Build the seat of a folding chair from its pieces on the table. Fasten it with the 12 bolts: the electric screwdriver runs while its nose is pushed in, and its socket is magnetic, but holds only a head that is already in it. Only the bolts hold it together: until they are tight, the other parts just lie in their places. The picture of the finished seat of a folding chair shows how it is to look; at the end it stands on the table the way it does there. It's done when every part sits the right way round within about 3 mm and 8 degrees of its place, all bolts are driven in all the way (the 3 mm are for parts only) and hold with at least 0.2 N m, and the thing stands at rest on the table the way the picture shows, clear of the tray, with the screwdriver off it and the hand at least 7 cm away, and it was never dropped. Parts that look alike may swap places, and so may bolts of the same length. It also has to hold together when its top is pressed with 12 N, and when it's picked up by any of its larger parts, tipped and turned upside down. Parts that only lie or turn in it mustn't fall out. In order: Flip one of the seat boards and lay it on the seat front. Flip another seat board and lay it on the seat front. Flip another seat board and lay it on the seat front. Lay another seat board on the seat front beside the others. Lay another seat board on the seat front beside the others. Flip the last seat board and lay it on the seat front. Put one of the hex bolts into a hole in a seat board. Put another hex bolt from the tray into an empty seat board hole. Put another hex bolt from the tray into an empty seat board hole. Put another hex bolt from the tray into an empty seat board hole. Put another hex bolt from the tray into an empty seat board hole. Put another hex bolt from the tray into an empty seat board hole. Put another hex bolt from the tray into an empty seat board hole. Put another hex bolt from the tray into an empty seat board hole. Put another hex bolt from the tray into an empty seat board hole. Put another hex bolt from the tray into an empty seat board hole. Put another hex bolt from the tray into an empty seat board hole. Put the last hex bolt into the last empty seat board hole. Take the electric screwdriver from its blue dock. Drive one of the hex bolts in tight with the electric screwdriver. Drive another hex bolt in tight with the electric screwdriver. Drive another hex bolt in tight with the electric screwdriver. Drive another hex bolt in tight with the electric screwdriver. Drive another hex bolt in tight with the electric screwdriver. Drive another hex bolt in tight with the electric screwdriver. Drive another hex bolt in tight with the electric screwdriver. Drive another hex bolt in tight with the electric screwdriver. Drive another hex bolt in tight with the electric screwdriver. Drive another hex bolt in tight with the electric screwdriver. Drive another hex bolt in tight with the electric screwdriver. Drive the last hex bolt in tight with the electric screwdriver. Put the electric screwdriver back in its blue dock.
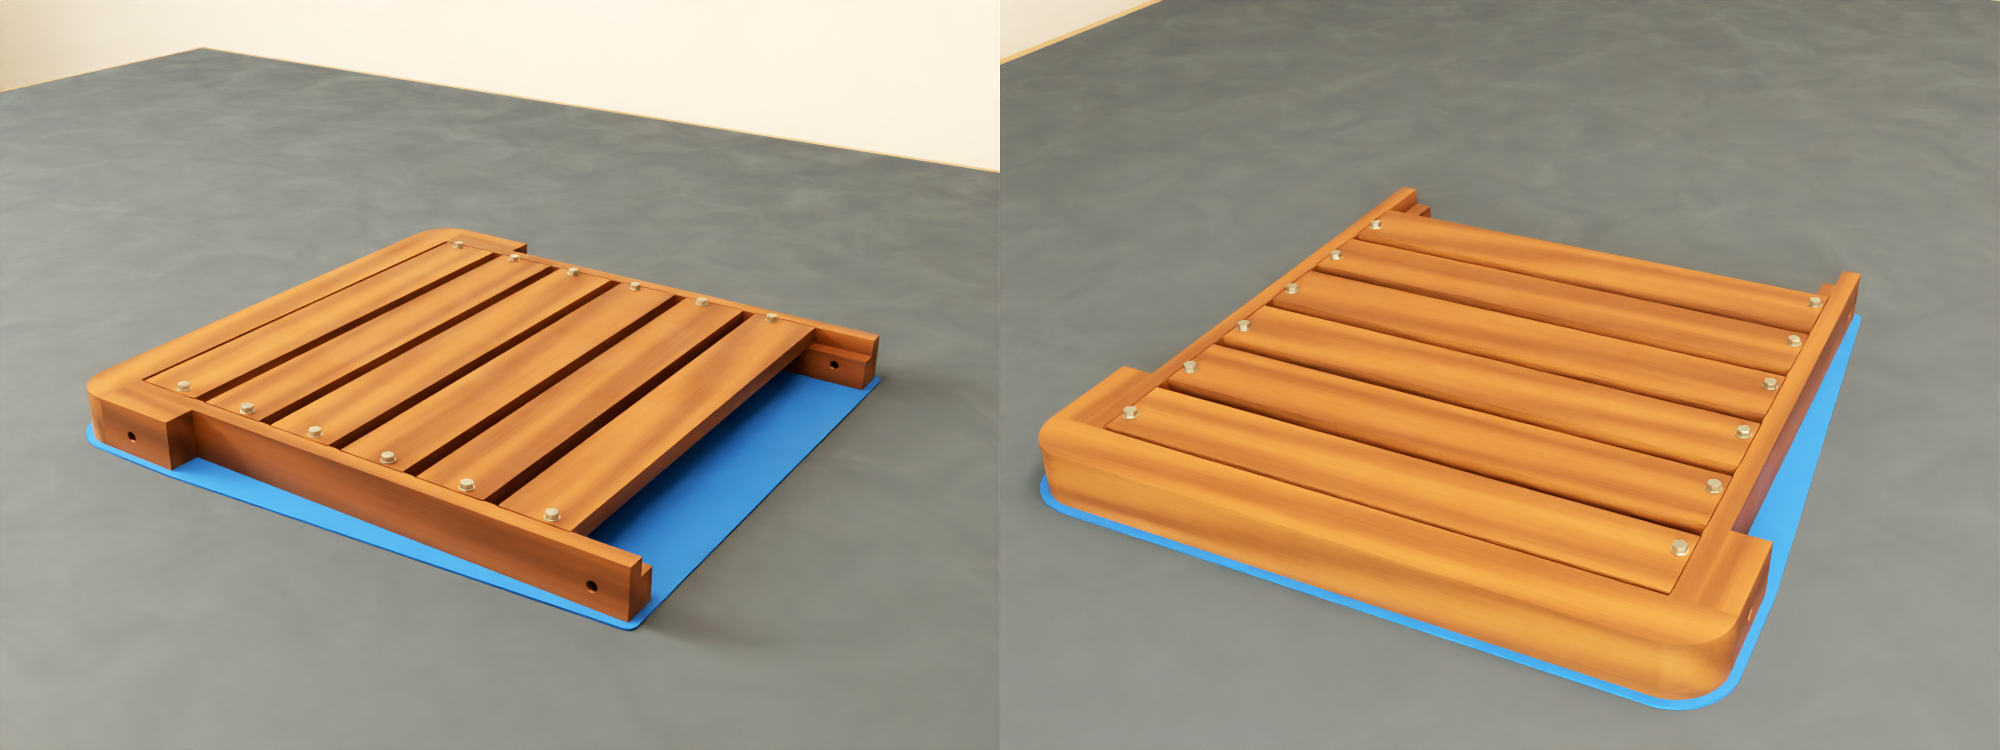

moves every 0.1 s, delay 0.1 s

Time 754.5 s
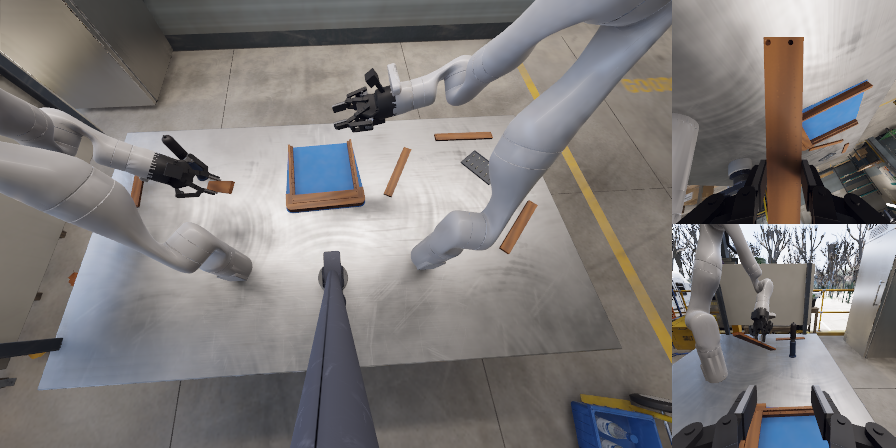C568 R503618382402518494494500600056e591538347 L411652346574567504523470593034e382534311

R508479508499500514500 L547480522495495486500e495504511
R503490503499499508500e511509513 L547480522495495486500
R501498501 L547481523495495486500
L547481522495496486500
